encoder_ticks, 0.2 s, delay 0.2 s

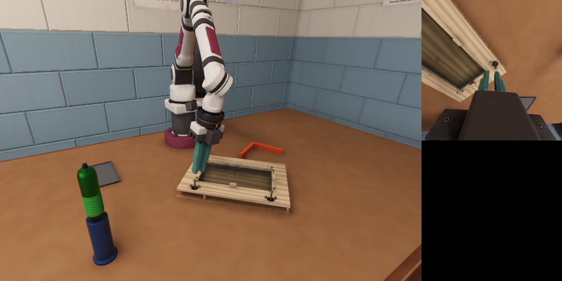R joints 14 38 98 -28 61 -25, 376 -130 92, -15 -13 -98, 6 -99 12, 12. Camera 873 -397 426, -78 48 -40, 52 86 2
2203,2476,3162,1734,2736,1761,12

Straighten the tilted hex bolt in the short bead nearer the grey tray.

2133,2573,3111,1595,2904,1720,12
